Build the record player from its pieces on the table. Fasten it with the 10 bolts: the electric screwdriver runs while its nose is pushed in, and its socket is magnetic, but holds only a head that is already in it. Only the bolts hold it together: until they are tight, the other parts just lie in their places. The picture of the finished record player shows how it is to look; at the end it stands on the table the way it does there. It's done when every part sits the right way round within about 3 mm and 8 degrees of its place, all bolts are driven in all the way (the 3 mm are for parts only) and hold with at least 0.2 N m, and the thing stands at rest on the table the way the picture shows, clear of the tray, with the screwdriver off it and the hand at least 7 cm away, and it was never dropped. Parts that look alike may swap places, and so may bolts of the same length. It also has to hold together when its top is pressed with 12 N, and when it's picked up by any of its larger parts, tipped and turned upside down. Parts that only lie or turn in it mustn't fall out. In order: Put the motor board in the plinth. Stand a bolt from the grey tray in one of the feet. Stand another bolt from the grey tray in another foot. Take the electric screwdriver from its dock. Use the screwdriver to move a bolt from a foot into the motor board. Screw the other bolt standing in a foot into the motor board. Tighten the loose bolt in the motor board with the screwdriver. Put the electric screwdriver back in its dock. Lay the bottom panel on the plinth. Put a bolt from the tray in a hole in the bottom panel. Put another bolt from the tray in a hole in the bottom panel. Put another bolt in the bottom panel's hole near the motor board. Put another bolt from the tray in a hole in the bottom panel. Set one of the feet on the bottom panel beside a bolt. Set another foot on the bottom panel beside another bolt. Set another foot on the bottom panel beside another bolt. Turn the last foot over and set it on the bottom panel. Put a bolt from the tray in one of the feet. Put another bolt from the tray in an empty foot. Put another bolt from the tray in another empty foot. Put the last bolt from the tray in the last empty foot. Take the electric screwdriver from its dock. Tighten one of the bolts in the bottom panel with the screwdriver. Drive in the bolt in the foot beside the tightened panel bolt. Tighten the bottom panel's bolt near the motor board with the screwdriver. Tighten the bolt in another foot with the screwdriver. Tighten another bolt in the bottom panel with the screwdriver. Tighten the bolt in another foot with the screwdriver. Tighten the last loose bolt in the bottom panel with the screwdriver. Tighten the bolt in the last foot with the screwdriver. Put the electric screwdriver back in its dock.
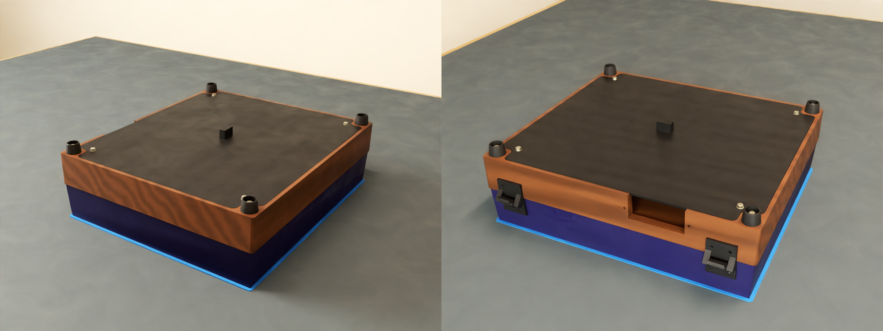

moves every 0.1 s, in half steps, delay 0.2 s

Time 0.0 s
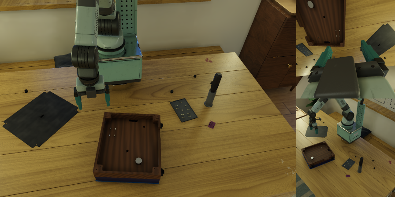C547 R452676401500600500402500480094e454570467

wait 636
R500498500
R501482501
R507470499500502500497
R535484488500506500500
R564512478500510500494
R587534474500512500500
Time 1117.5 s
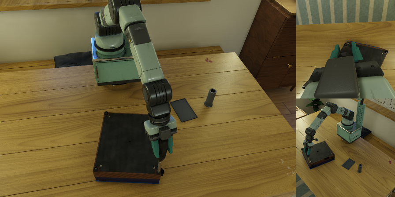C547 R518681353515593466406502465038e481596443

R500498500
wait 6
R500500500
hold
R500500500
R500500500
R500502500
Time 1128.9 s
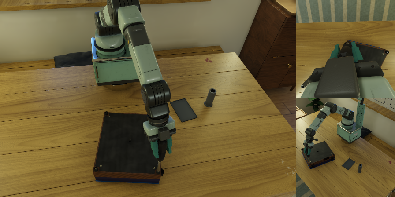C547 R517682353516593467407503463038e480596442

hold
R501500499499500499500
R501502499501500501500
R501504499505500503500
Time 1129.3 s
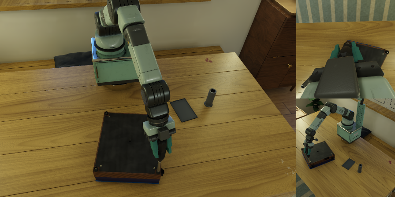C547 R517682353516593466407503463038e480596443

R500506500507500505500
R497506503
hold
R497504503
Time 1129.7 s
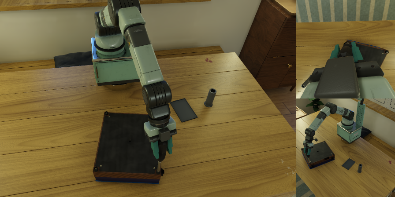C547 R518683353515594468407503464038e481597442

R499504501
hold
hold
R499504501
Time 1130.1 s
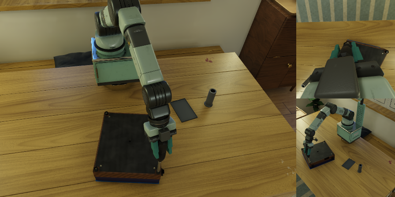C547 R518683353515594468407503464038e481597442

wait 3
R494504502
R491504502
R491504502
R490504504
hold
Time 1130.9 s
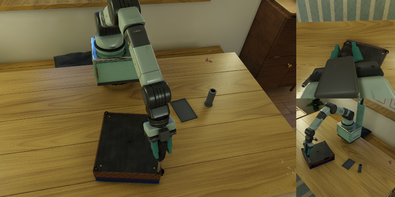C547 R517683353516594468407503463038e480597442

R491504502
R496506501
R497504500
R497504500
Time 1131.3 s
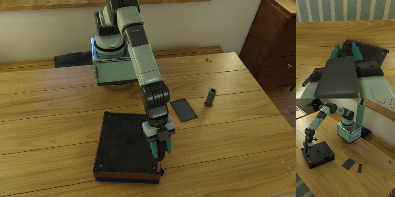C547 R517683353516594469407504464038e480596442

hold
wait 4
R497504500
hold
hold
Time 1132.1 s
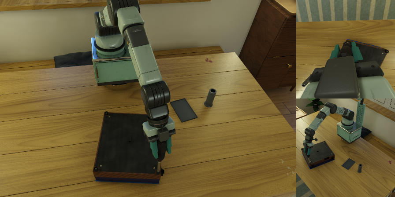C547 R517683353516594469407503463038e480597442

R494504502
R491504505
hold
R497504500
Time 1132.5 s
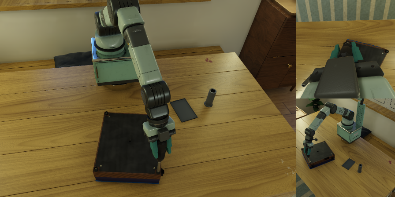C547 R517683353516594469407503463038e480597442

hold
hold
R497504500
hold
